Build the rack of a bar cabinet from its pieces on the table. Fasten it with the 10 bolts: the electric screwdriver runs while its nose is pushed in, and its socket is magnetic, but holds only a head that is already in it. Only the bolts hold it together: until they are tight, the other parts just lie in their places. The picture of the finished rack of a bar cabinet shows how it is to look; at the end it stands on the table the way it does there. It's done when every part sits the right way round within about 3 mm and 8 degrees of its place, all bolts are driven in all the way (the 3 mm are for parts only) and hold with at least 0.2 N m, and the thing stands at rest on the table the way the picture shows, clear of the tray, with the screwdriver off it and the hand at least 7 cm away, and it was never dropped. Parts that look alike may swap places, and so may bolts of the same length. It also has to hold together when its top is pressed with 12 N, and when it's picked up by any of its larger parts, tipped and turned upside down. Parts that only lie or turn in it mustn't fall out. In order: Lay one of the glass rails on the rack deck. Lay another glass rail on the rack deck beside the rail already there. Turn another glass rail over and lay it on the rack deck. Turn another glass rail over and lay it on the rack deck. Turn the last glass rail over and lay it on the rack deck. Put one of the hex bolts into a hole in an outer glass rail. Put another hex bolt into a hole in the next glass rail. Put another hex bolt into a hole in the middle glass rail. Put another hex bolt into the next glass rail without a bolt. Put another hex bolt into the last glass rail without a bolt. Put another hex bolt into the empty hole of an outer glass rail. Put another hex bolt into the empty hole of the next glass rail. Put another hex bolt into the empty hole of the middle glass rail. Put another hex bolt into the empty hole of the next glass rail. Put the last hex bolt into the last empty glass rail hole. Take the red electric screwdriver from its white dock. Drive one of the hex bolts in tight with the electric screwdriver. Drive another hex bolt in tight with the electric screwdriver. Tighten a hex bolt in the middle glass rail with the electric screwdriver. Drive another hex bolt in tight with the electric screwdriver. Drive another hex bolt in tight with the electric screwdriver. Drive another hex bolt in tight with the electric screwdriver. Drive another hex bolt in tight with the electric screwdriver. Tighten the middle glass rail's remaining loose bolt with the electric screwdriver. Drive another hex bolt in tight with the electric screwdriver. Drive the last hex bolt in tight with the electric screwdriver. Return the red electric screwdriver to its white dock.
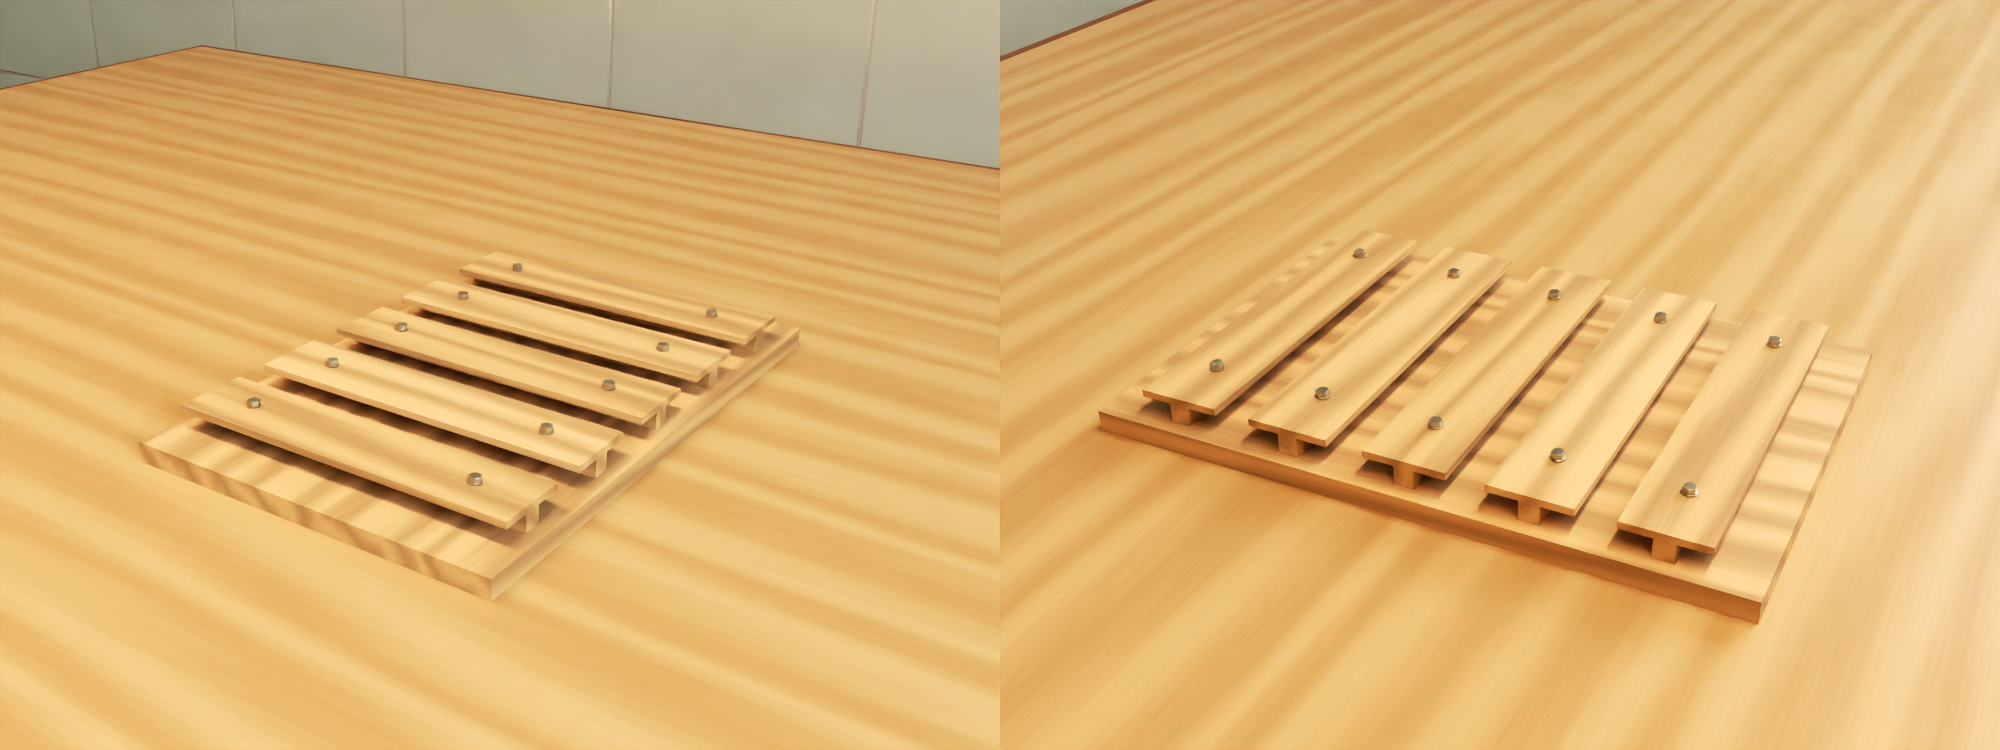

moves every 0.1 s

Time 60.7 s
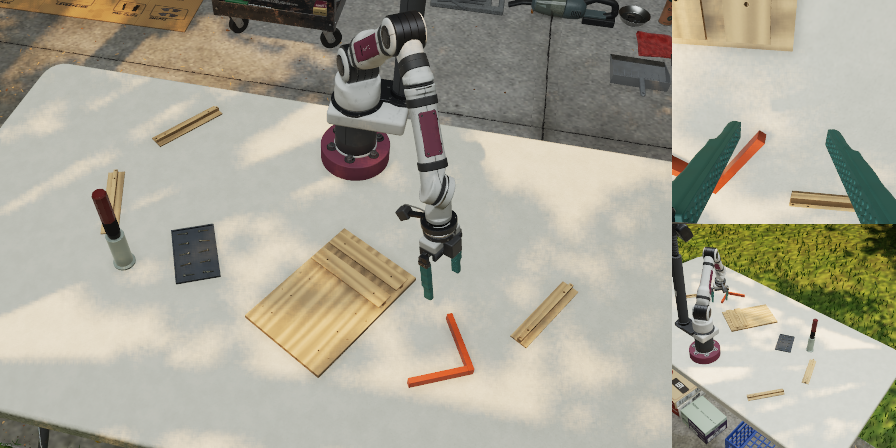C550 R560793455513598487569500572080

R557500487498501498500
R556501487
R555502487498500497500
R555504488
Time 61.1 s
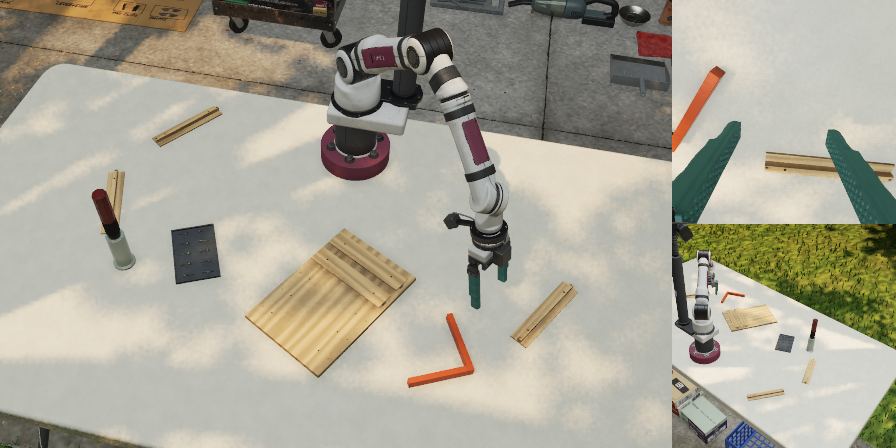C550 R583793449514598485570501572080

R554505489498501498500
R553506489
R549508489498501498500
R543509490
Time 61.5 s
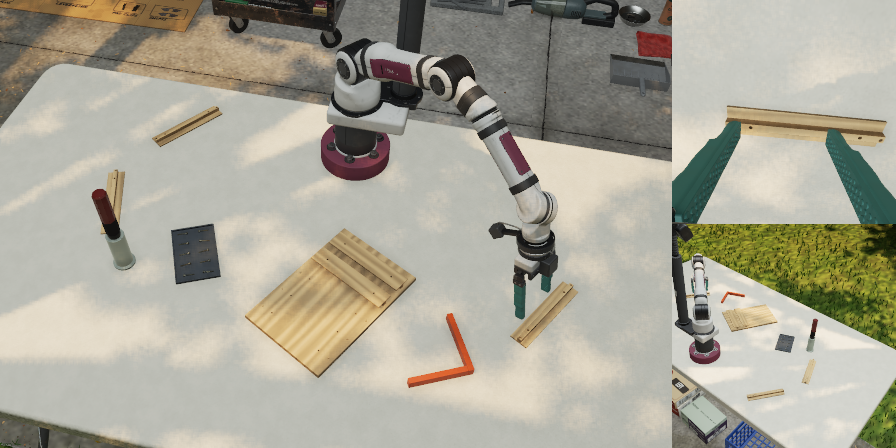C550 R605796445514598484571501571080

R534510492
R523510494499500498500
R514510496
R506508497
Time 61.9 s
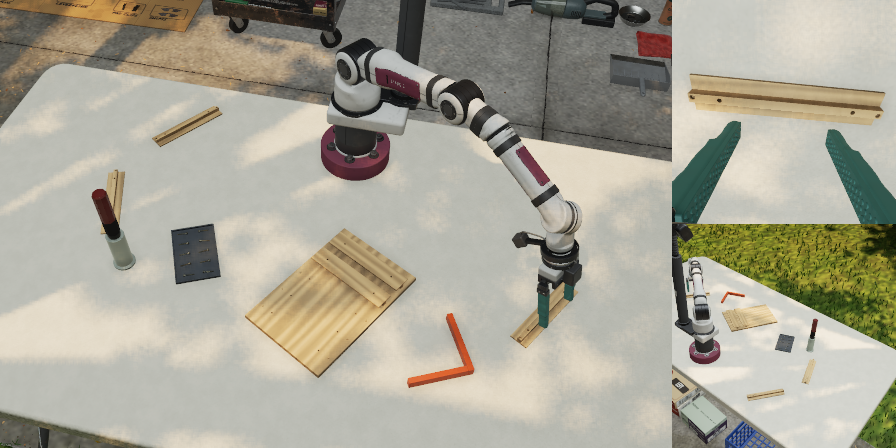C550 R615800443516597483571501570080

R502506498
R500502499499500499500
hold
hold
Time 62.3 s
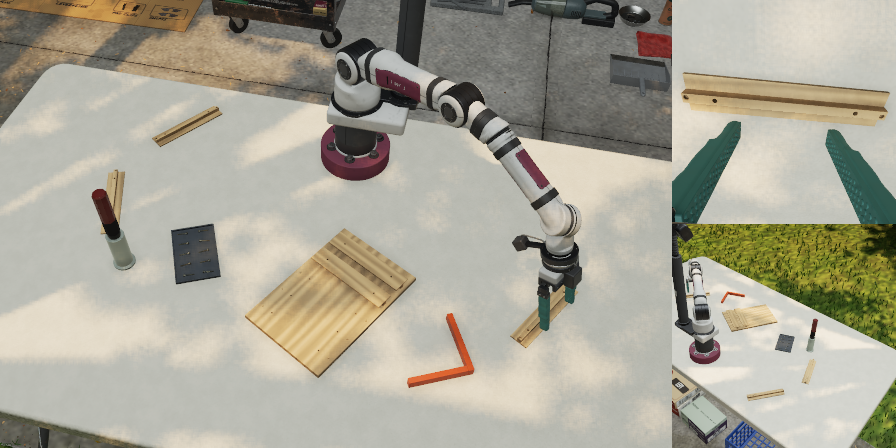C550 R616801442516597482571501570080

hold
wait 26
R500504500
R500508500
R499509501
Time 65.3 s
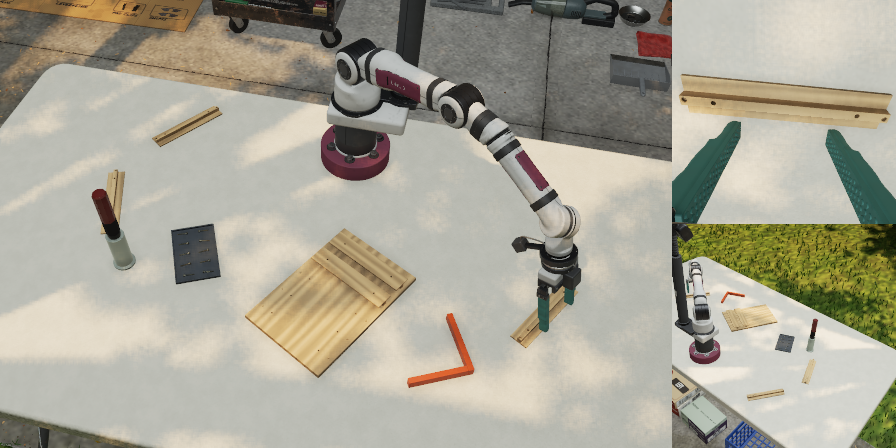C550 R616803442516597482571501570080

R498508502
R496505503
R495501505
R494499507
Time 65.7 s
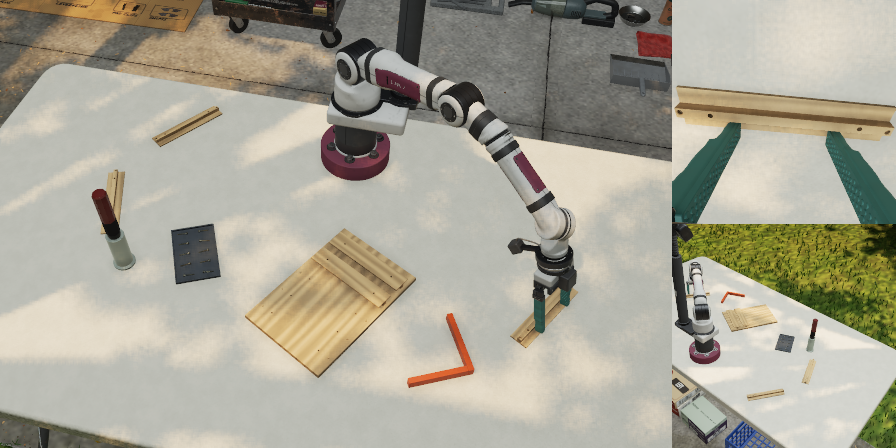C550 R614805444517597482571501570080

R492500508
R489500510
R488501511
R491499509
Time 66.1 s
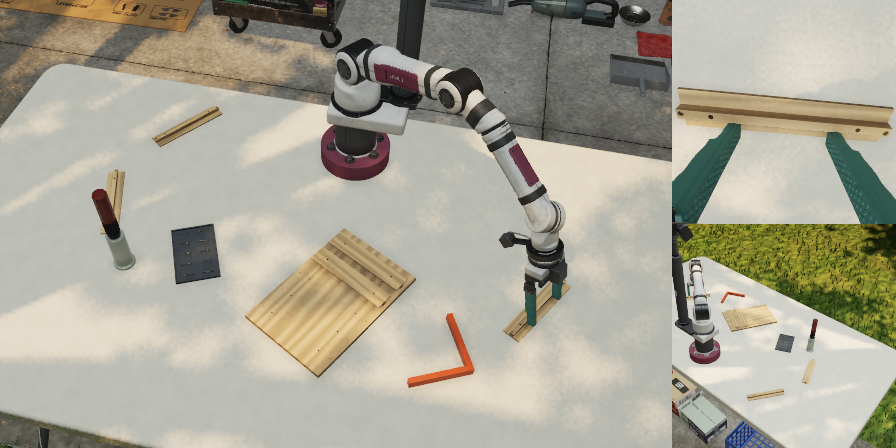C550 R610805447517597482571501570080

R494498505
R498494502
R500490501
R501487500
